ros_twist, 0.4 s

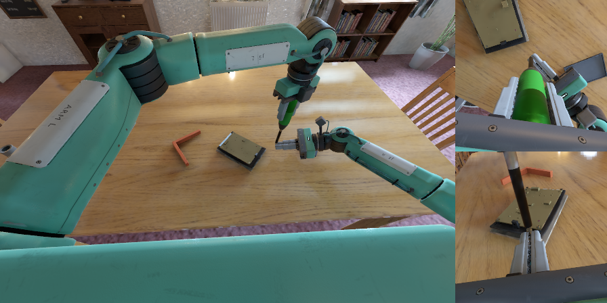R 528 -224 59, 16 94 -31, 99 -17 0, 2. L 532 -212 219, 0 0 -100, 42 -91 0, 35. Base. Head -3 54. Camera 128 -7 594, 58 -3 -81, -5 -100 0

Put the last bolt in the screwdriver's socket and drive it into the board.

right_twist: {linear: {x: 0.000, y: 0.000, z: 0.001}, angular: {x: 0.00, y: 0.00, z: 0.00}}
right_gripper: {position: 0.000}
left_twist: {linear: {x: 0.000, y: 0.000, z: -0.015}, angular: {x: 0.00, y: 0.00, z: 0.00}}
left_gripper: {position: 0.000}
cmd_vel: {linear: {x: 0.000, y: 0.000}, angular: {z: 0.000}}
head: {pan: 0.00, tilt: 0.00}
